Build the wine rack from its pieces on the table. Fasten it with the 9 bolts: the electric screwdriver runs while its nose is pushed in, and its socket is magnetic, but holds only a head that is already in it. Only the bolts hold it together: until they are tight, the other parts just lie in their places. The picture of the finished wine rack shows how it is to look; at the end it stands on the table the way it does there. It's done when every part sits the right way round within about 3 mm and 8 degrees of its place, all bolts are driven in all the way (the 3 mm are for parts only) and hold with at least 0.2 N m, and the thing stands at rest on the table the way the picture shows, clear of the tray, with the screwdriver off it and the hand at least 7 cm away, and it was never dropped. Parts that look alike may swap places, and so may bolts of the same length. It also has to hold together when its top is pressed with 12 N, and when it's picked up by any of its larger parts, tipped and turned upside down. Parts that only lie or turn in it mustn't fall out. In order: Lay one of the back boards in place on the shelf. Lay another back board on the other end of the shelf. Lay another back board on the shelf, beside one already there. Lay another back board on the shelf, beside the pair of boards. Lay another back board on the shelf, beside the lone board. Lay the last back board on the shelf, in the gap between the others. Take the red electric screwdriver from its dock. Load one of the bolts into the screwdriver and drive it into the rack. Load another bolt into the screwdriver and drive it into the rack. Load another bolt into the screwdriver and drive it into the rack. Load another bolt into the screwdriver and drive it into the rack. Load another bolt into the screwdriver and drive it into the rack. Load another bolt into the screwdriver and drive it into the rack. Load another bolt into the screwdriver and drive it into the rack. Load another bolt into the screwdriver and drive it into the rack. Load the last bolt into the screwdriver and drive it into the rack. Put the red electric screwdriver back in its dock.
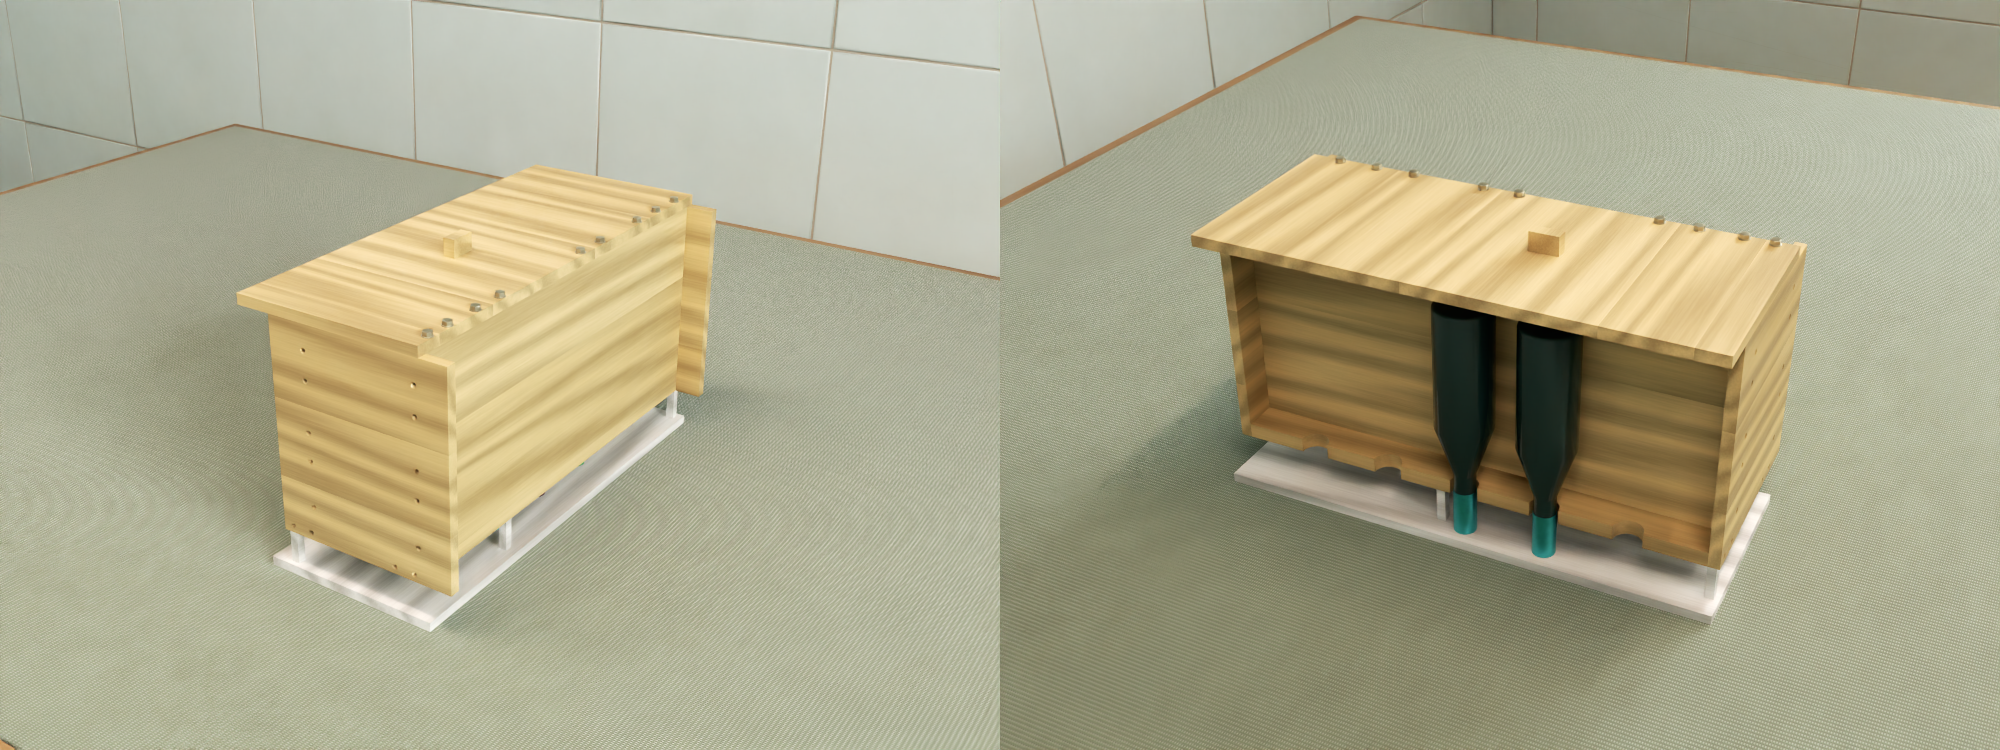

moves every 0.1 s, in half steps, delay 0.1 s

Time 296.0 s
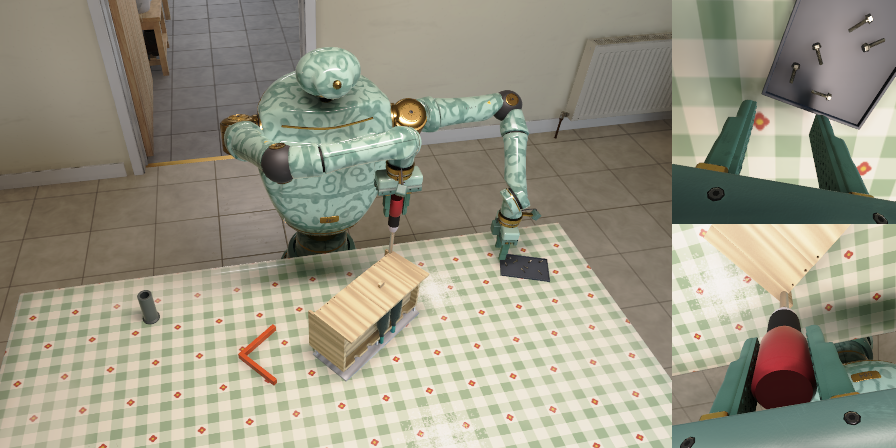C542 R543747533500600501402500481036e469701526 L634821571499600499498499400044e631724631

R500504503
R500506503
R500504500
hold
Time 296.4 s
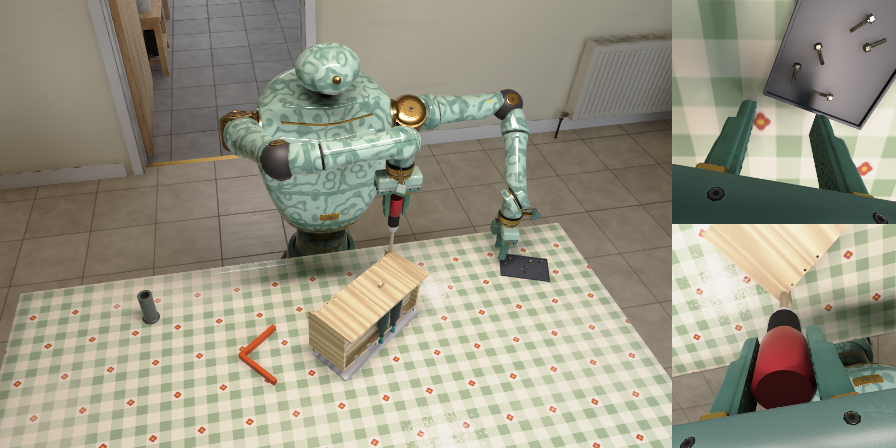C542 R543747533500600500402500481036e469700526 L634821571499600499498499400044e631723630

hold
hold
R501504501
R501506501
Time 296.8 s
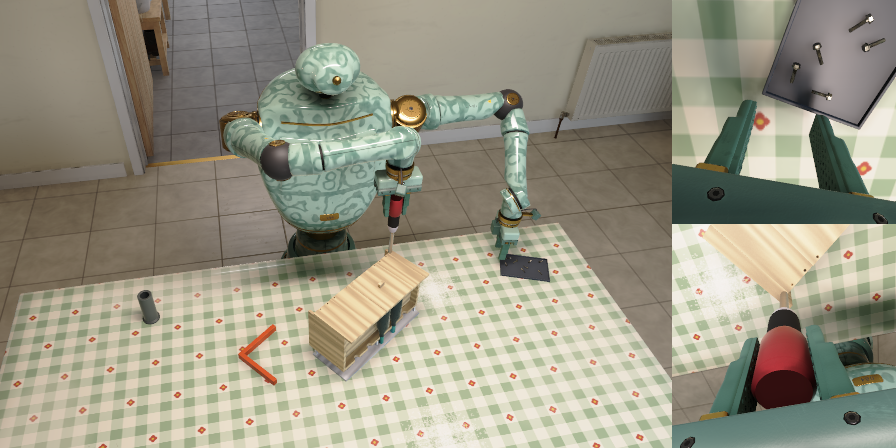C542 R543747533500600500402500481036e469701526 L634821571499600499498499400044e631723630

hold
R500506500
R500506500
R501506501
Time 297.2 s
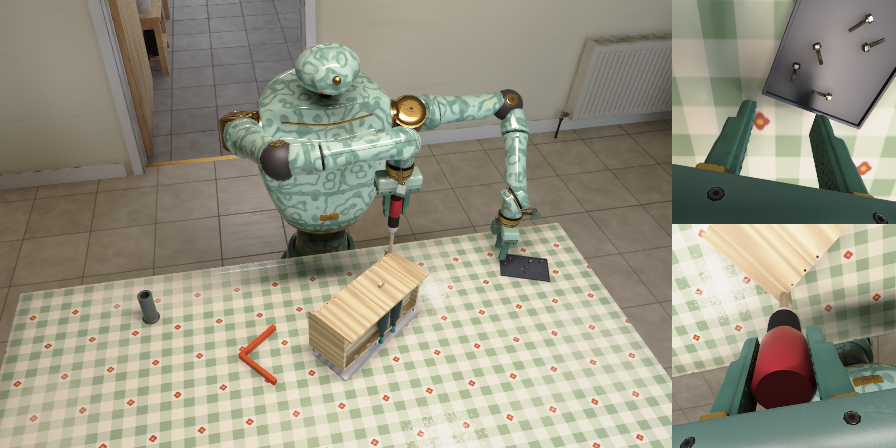C542 R543748533500600500402500481036e469701526 L634821571499600499498499400044e631723630

R501506501
hold
R500508500
hold
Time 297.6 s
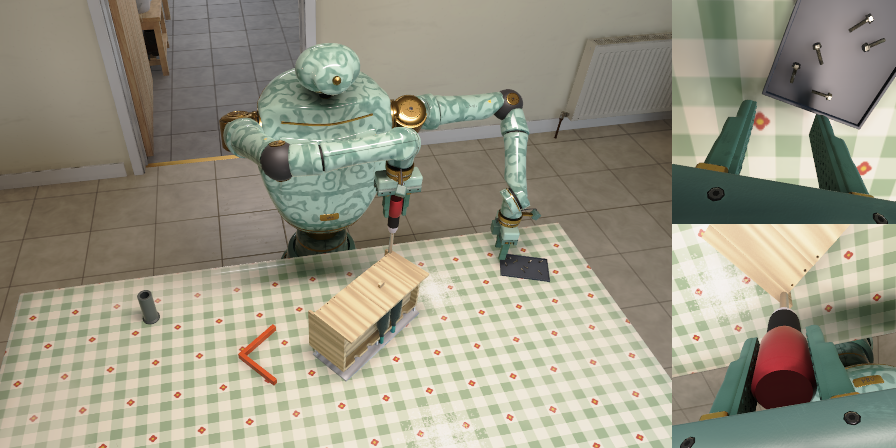C542 R543748534500600500402500481036e469701526 L634821571499600499498499400044e631723630

hold
hold
hold
R501506501
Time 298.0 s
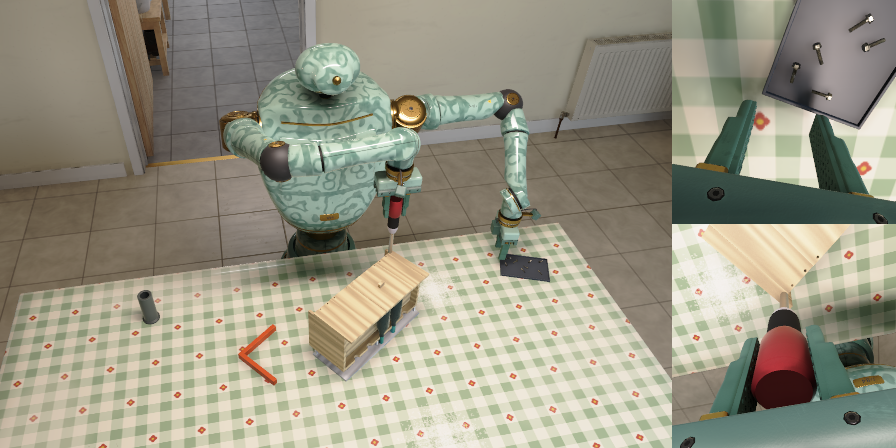C542 R542748534500600500402500481036e469701526 L634821571499600499498499400044e631723630

R501508501
hold
hold
hold
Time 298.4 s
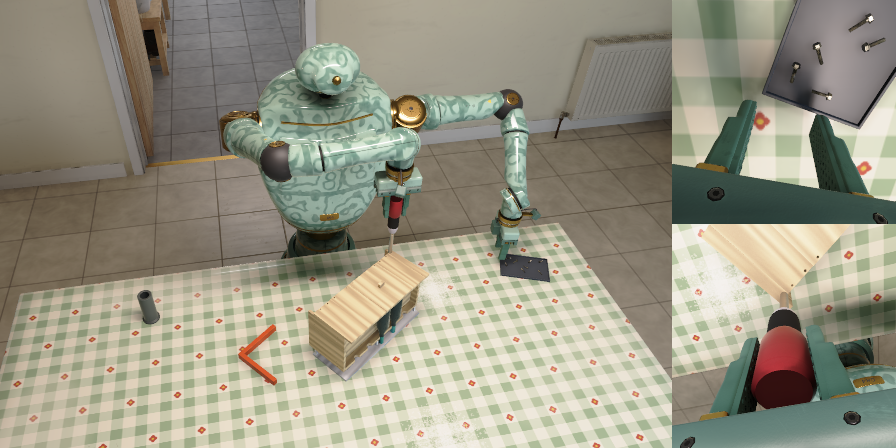C542 R543748534500600500402500481036e469701526 L634821571499600499498499400044e631723630

hold
hold
hold
hold
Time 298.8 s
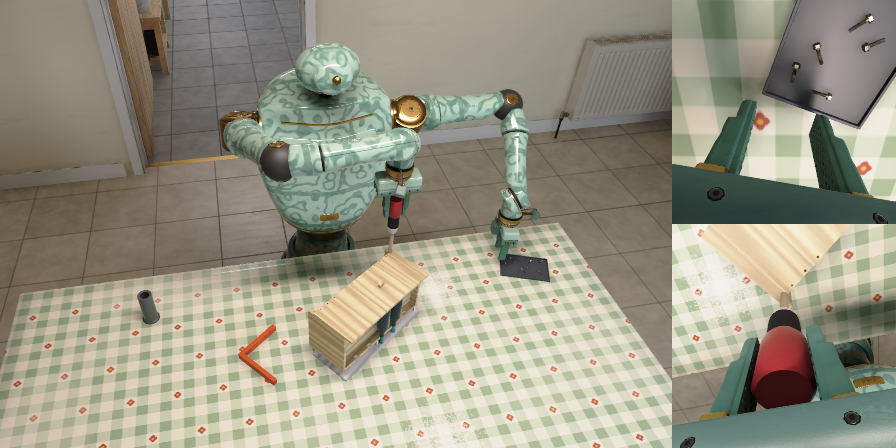C542 R543748534500600500402500481036e469701526 L634821571499600499498499400044e631723630

hold
R500508500
hold
hold
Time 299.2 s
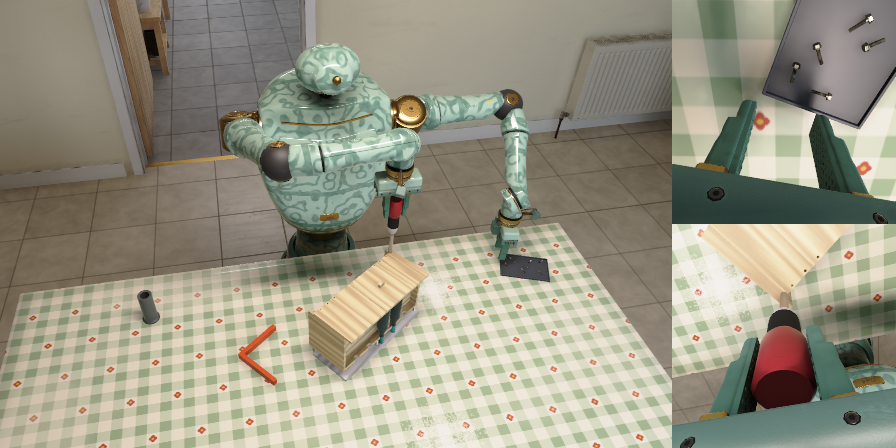C542 R542749534500600500402500481036e469701526 L634821571499600499498499400044e631723631

hold
hold
hold
hold
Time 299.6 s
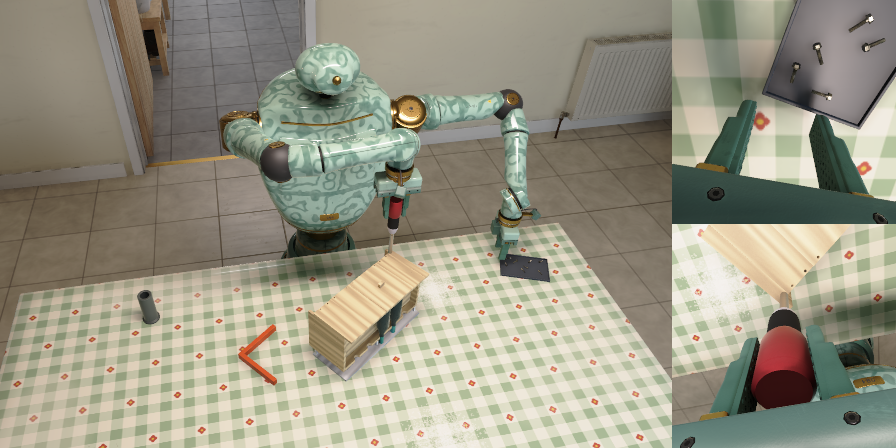C542 R542749534500600500402500481036e469701526 L634821571499600499498499400044e631723631

hold
R501508501
hold
hold
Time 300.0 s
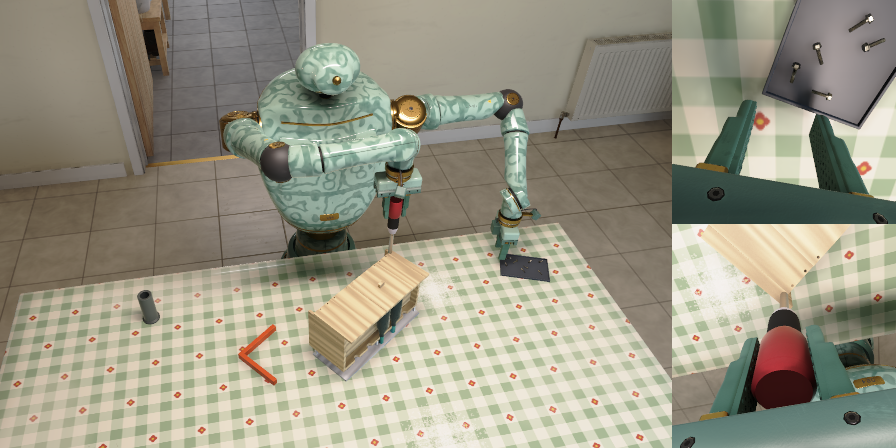C542 R543749534500600500402500481036e469701526 L634821571499600499498499400044e631723631

hold
hold
hold
hold
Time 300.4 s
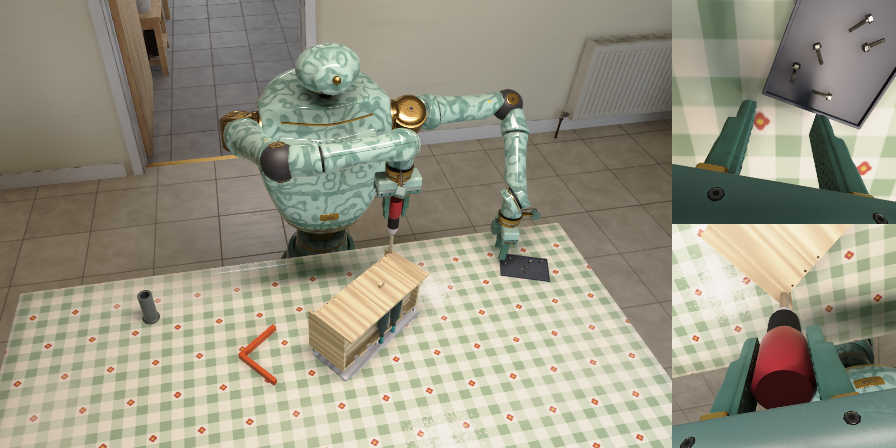C542 R543749534500600500402500481036e469701526 L634821571499600499498499400044e631723630

hold
hold
R500508500
hold
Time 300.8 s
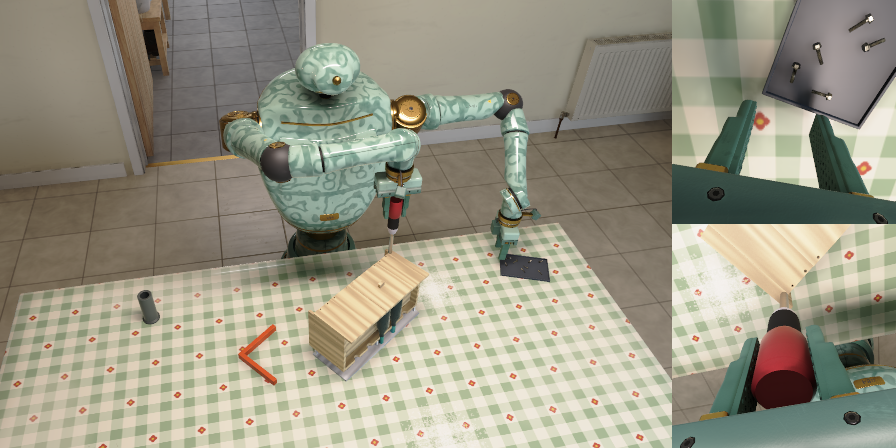C542 R542749534500600500402500481036e469702526 L634821571499600499498499400044e631723631

hold
hold
hold
hold
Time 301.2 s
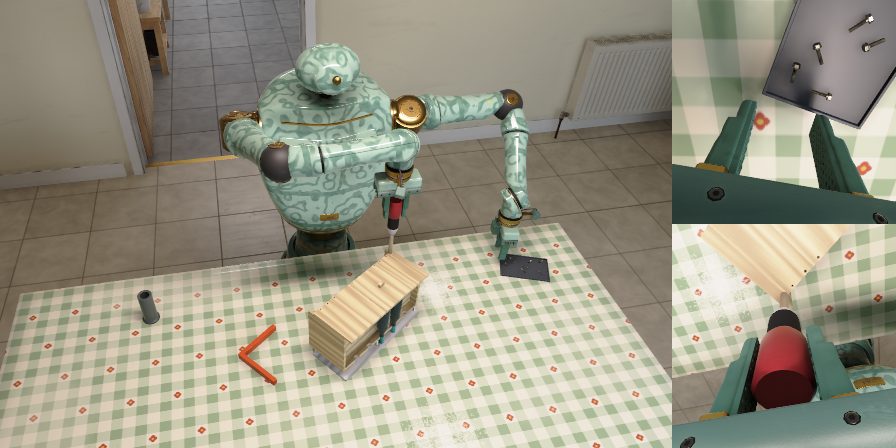C542 R542749534500600500402500481036e469702525 L634821571499600499498499400044e631723631

hold
L500500500500500500480
R501508501 L508504501500502500500
L520512501500504500481
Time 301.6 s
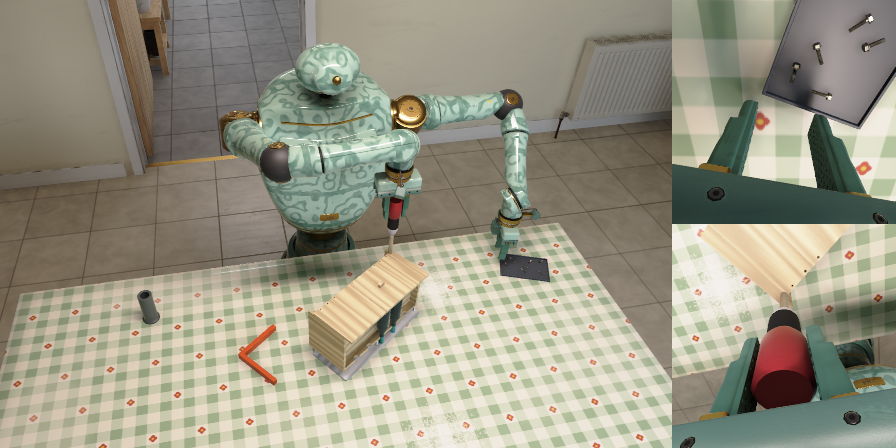C542 R542749534500600500402500480036e469702525 L635821571499600499497499400024e631723630

L525516502500504500500
L524518503500504500500
L517518501
L509516498
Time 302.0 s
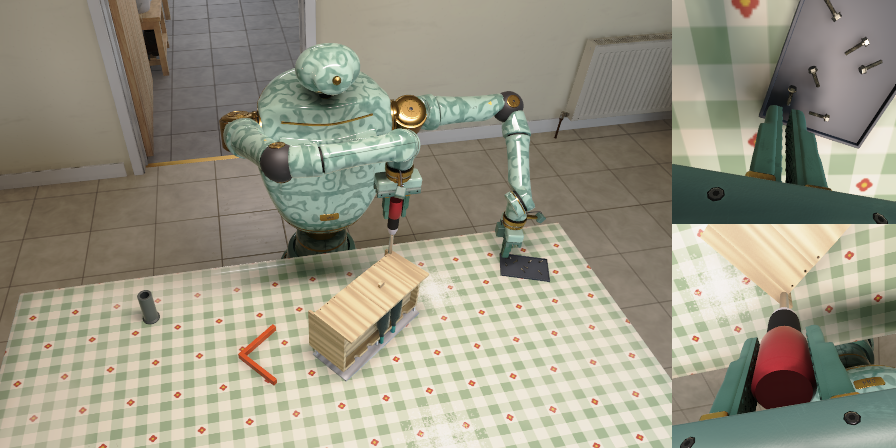C542 R542749534500600500402500481036e469702526 L639825571499600499494499400006e631725628

L503512497
L500510500
L500508500
hold
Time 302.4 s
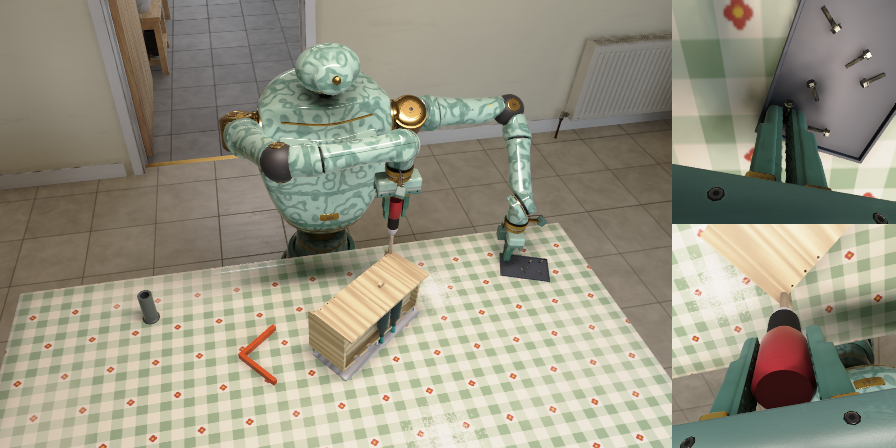C542 R542749534500600500402500481036e469702525 L640827571499600499494498400006e631726627

hold
hold
hold
L500502500
L500500500
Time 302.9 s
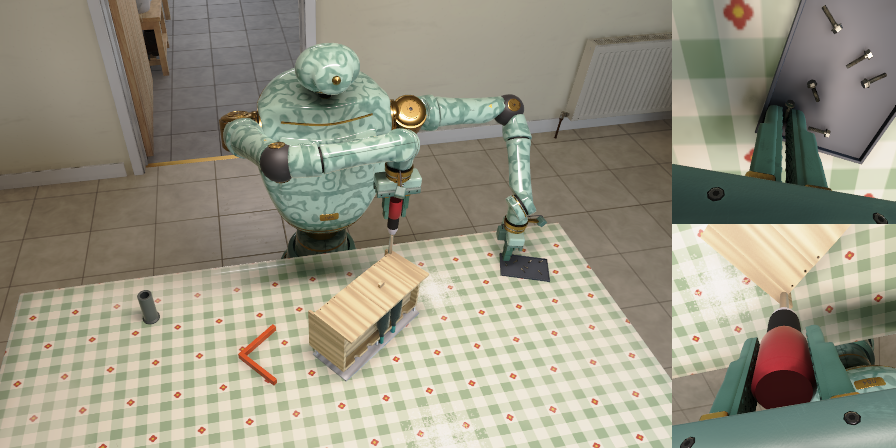C542 R542749534500600500402500481036e469702525 L640827571499600499494499400006e631726627

hold
L500498500
L500498500500500500495
hold
hold
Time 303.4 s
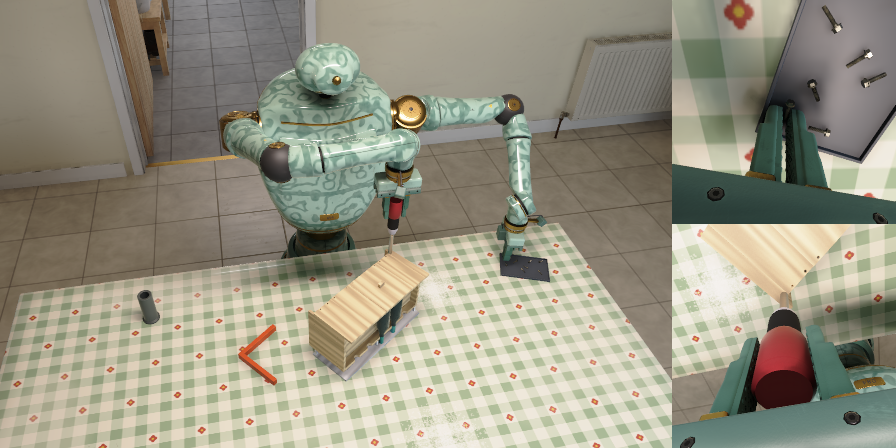C542 R542749534500600500402500481036e469702526 L640827571499600499494499400002e631726627

hold
hold
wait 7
R500498500 L500492500500502500500
R501482499 L500476497500506503500
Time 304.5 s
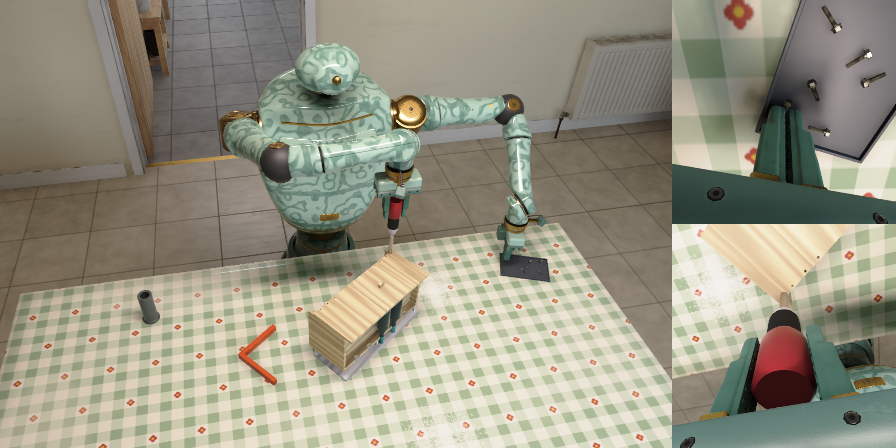C542 R543748533500600500402500481036e469701526 L640826571499600499493499400002e631725628

R494460490 L485454486497518508500
R480436472 L459436472493538519500
R466426455 L436430463491552526500
R462430445 L420436458487558528500
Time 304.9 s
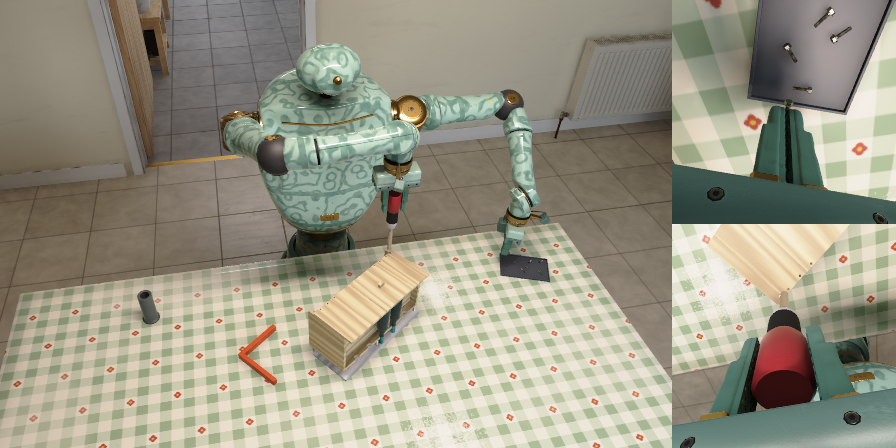C542 R539737528501600500402501481036e465694526 L632815565486599496470492405002e631723630

R461434441 L413444456483558529500
R460432439 L414448454478558530500
R459434445 L417448451475558530500
R463442450 L415446449473556527500
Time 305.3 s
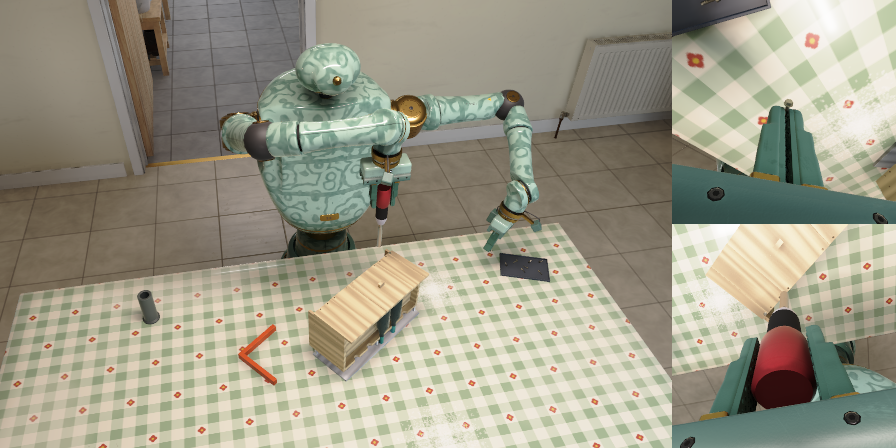C542 R530723515501600500402501481036e459686528 L613803555464593493437470428002e631723628

R473460463 L415446449470554526500
R484486476 L415442449467554526500
R494500490 L414444451464552526500
L412448452460548524500
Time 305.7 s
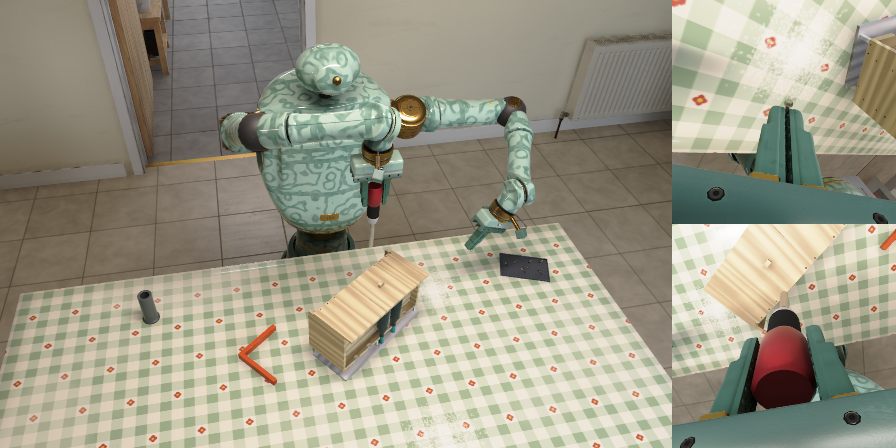C542 R526719509501600500402501481036e457683529 L594791545444582491424445467002e632726622

L414450451457546524500
R500498503 L417450448455544524500
L420448448452542524500
L422446448450540522500e499512453
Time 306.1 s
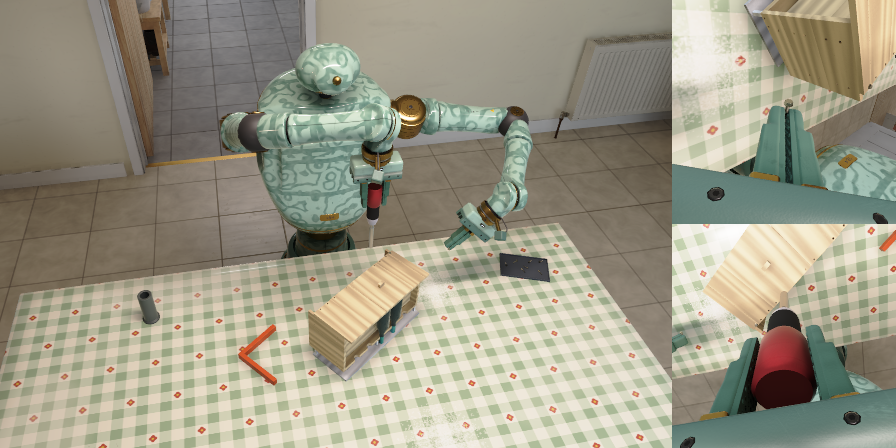C542 R526719509501600500402501481036e457683529 L575779534427567488432428513002e632730613

L422444448448536522500
R499498501 L420442448445534522500
L418442450445532522500
L421440450443528521500
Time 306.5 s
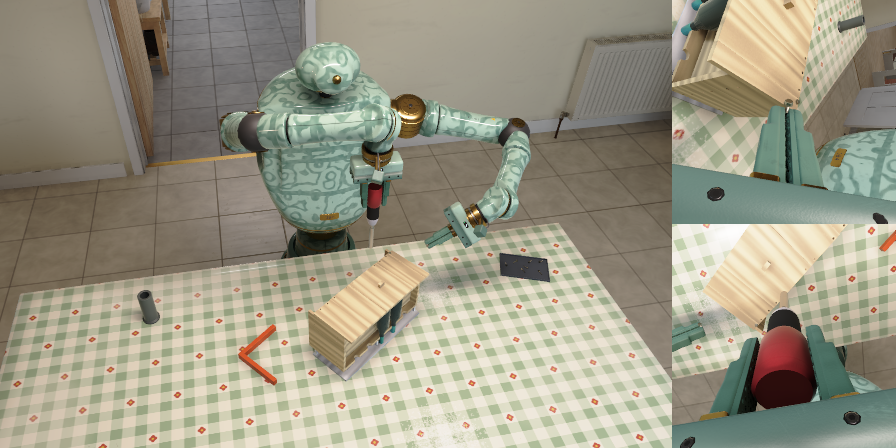C542 R526719509501600500402501481036e457683529 L556764523413547487456435562002e631733602

L424440450441524520500
L422440448439522522500e482528441
L424456450438518520500
L429486453438514520500
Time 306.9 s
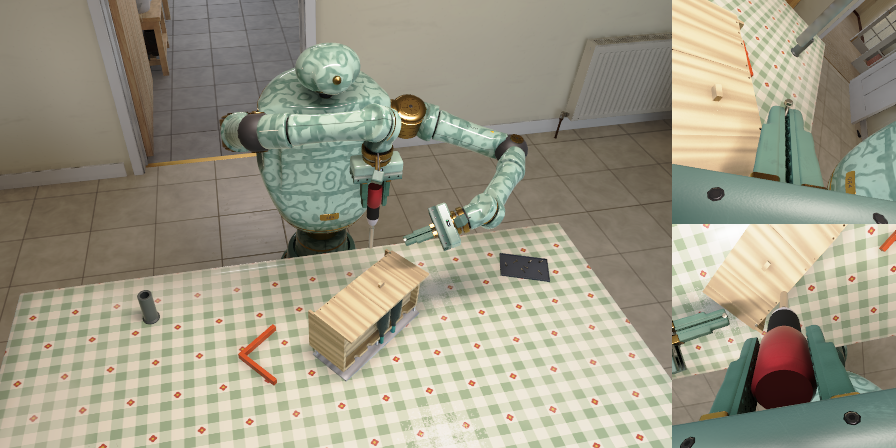C542 R526719509500600500402501481036e457683529 L542754515405529485474460588002e627740589

L438516466439512519500
L447538480444508518500
L457536490457504514500
L462516493475500508500
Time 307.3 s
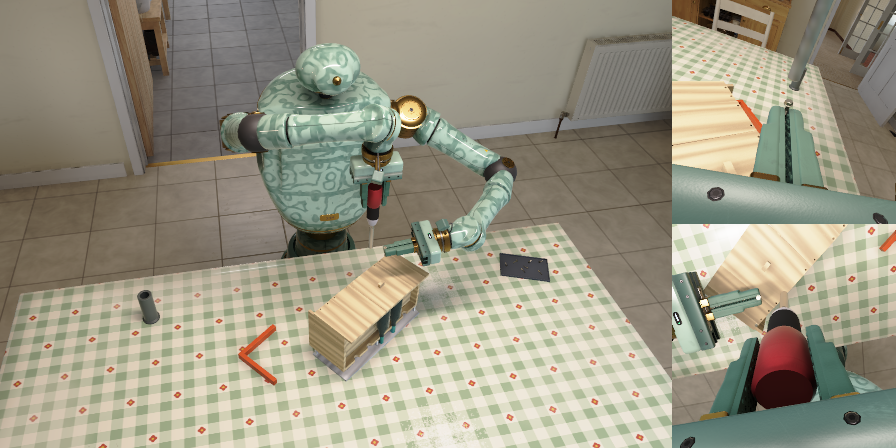C542 R526719509501600500402501481036e457683529 L529759511402509484484497599002e619754583

L475500496490500504500
hold
L499500501
L499500501
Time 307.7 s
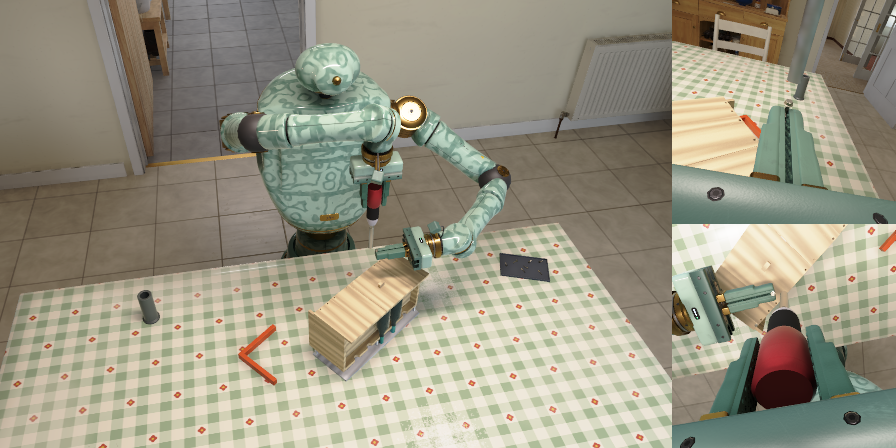C542 R526719509501600500402501481036e457683529 L527759510402507484484499599002e618757582

hold
hold
hold
hold
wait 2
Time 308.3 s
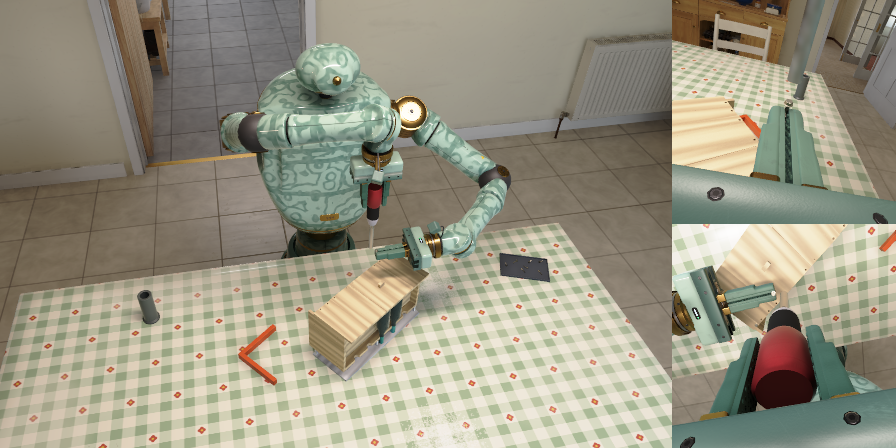C542 R526719509501600500402501481036e457683529 L527759510402507484484499599002e618757582

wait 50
L493496501
L484494500
L479492500
L482490500
L487490501
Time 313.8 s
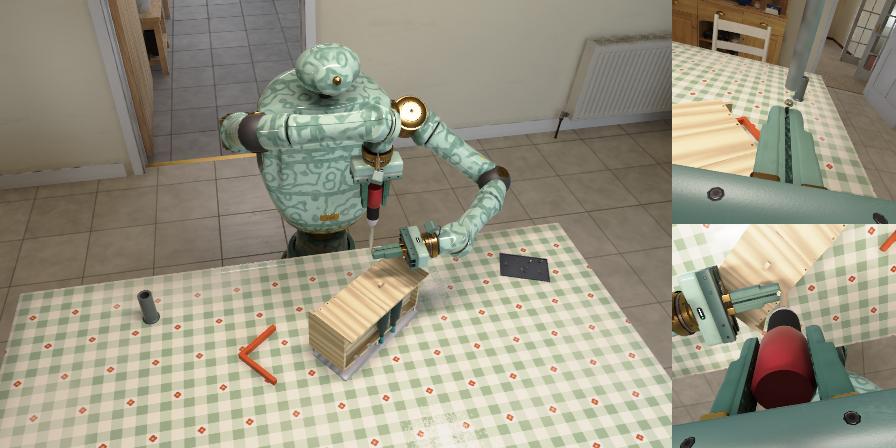C542 R526719509501600500402501481036e457683529 L524758510402507484484499599002e617757580

L494488500
L497488500
L499488501
L499488501
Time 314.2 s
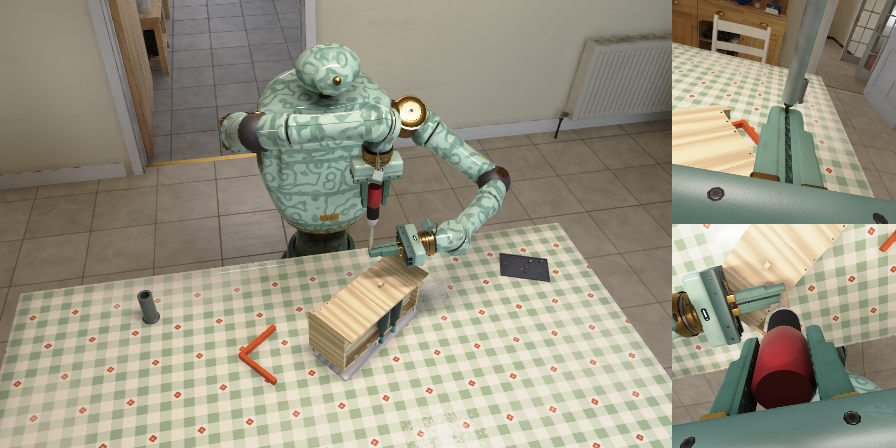C542 R526719509500600500402500481036e457683530 L523756510402508484484499599002e617756579

L500488503
L500488503
L501486501
L500486500
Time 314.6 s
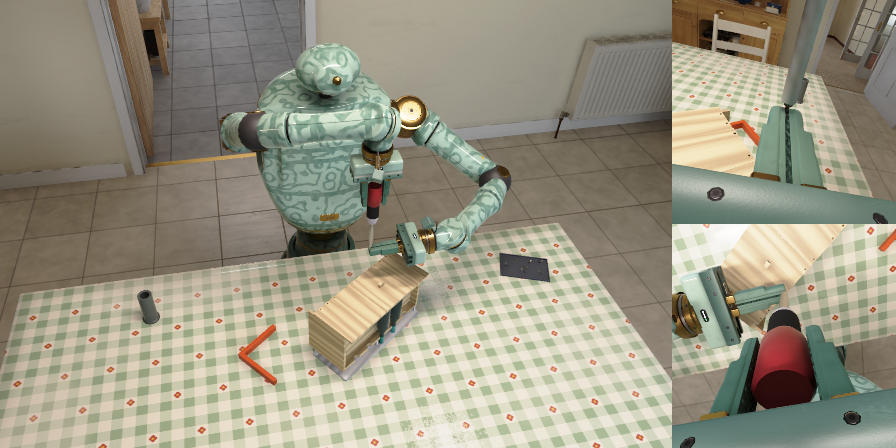C542 R526719509500600500402500481036e457683530 L523755510402508484484499599002e617755579

L500488500
L499490501
hold
hold
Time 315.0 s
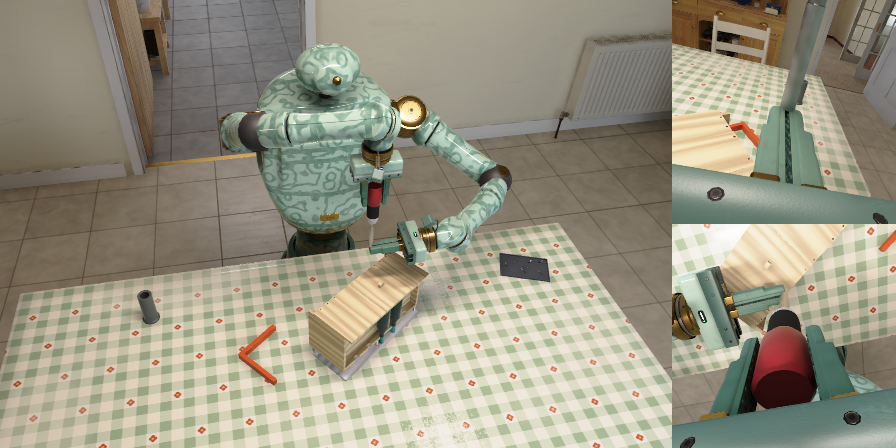C542 R526719509500600500402500481036e457683530 L523754510402508484484499599002e617755579

hold
hold
hold
hold
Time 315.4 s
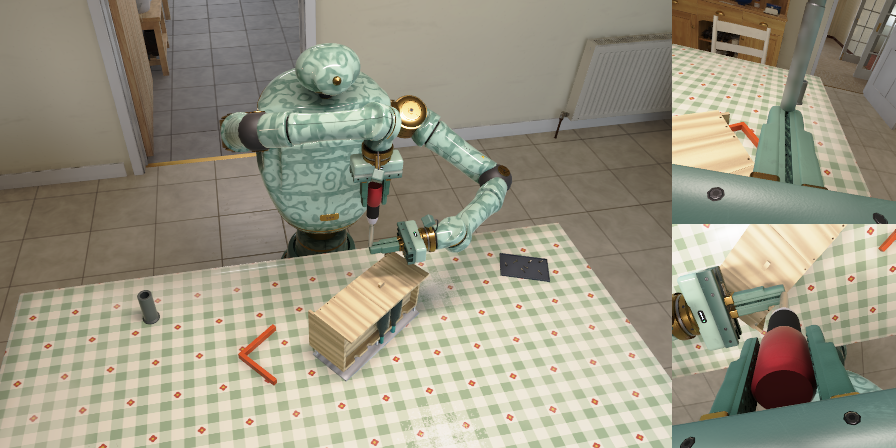C542 R526718509500600500402501481036e457683530 L523754510402508484484499599002e617755579

hold
L500502500
L499508501500500500514
L499506501500500500511
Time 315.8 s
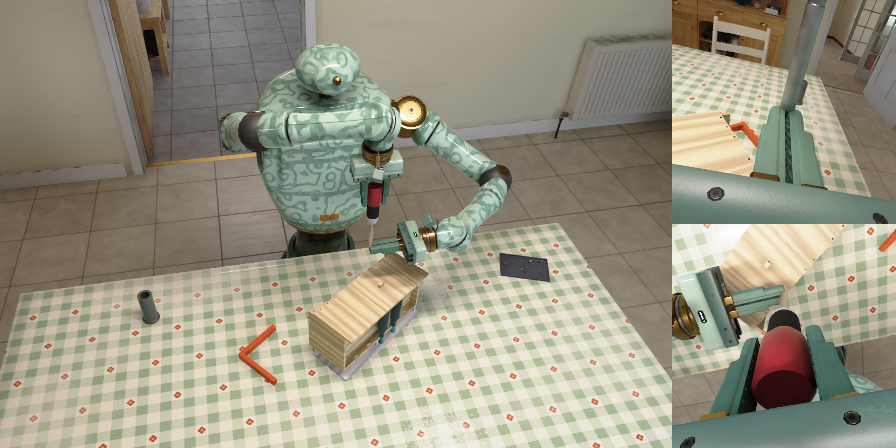C542 R526719509500600500402500481036e457683530 L523755510402508484484499599009e617755579

hold
L501502501
hold
hold
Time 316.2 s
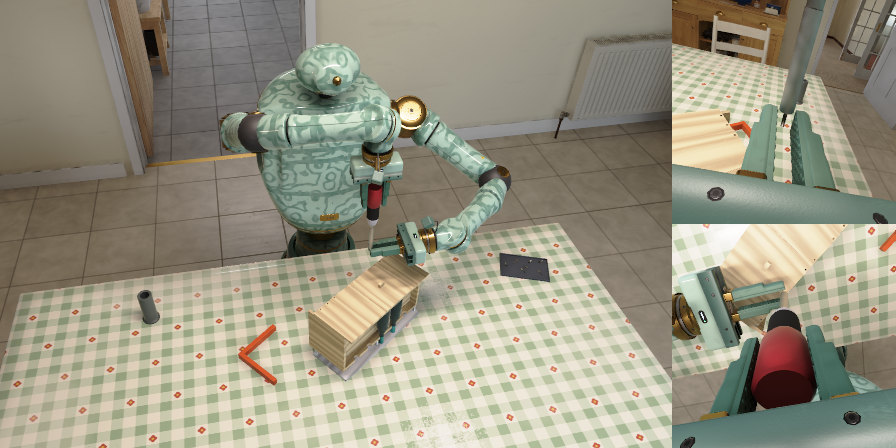C542 R526719509501600500402501481036e457683529 L523755510402508484484499599013e617755579

L504500502
L515504505
L528508507
L531506508
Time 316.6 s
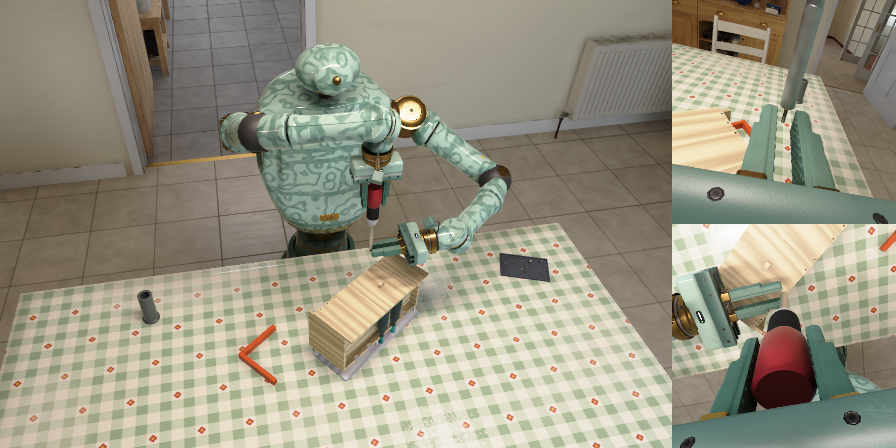C542 R526719509501600500402501481036e457683529 L525756510402508484484499599013e618755581

R502500506 L525498507504498499504
R513512521 L514478507519498497500
R522526540 L516466512539496492500
R532540557 L544480528559492488500
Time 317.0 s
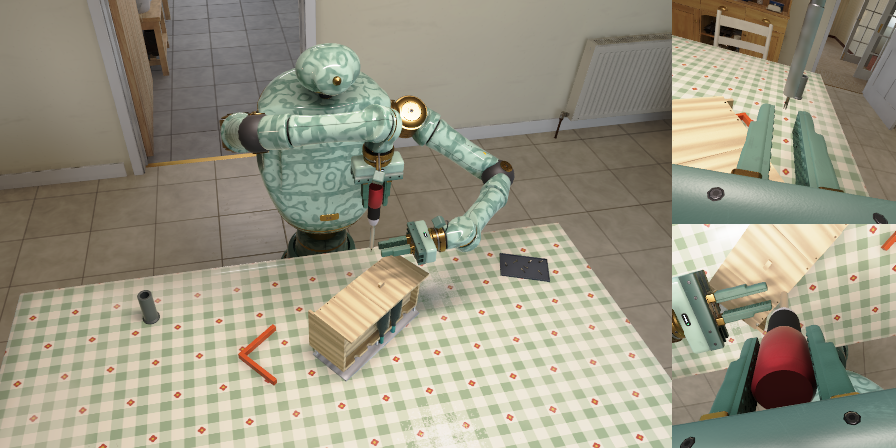C542 R528722512501600500402501481036e458685529 L530753511402511484483490598017e622750583

R538550568 L571506541572488485500
R542556572 L582528548576482483500
R538554565 L582542548575478482505
R528548550 L584550546575474482500
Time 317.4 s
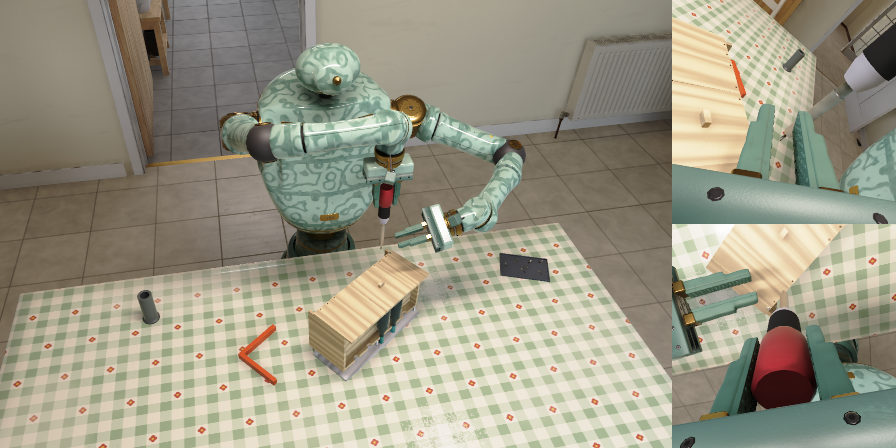C542 R538734527500600500402500481036e464692527 L547758519407534484466441573018e629737595

R516540534 L586552546573470480506
R507530517 L586550546573466480500
R501520504 L585548548571462480500
L585550548568458480500
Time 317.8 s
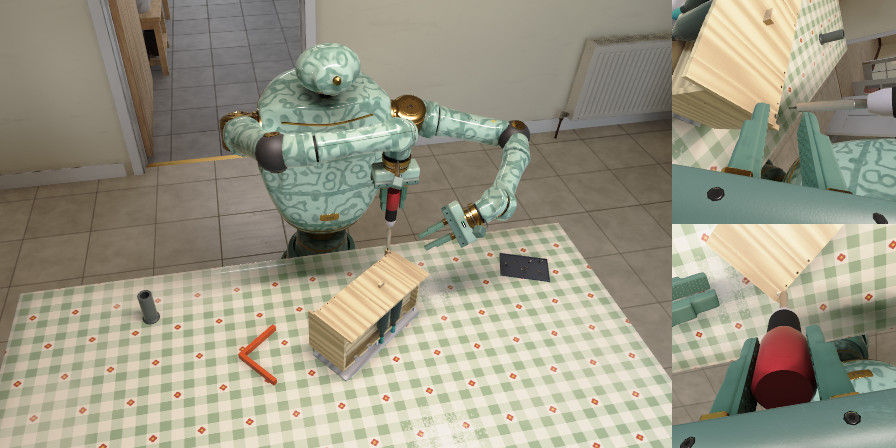C542 R540741532501600500402501481036e466696526 L563768526416552485446421530024e632731607

R499500501 L585556548564454478505
L586556546561452478500
L589554547560448477500
L594552545557444477500
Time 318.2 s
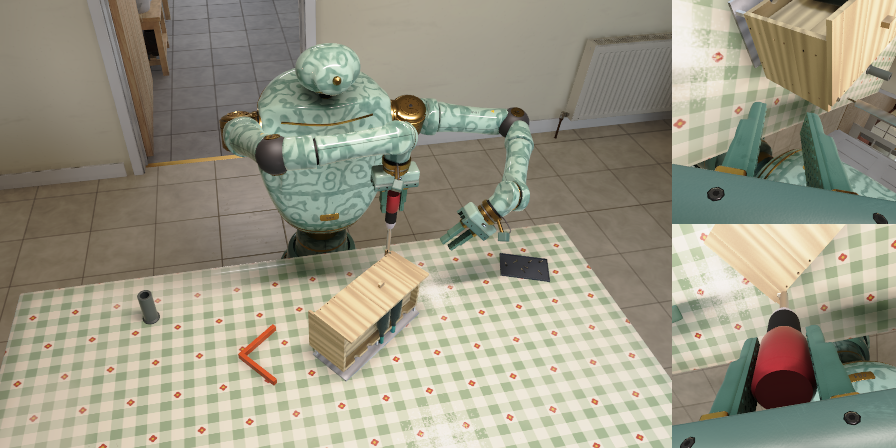C542 R540742532501600500402501481036e466696526 L583780536430571487434430472029e632728617

L595552547552442478505
L589550547548440476500
L584548546546436473500
L582548545541434474500
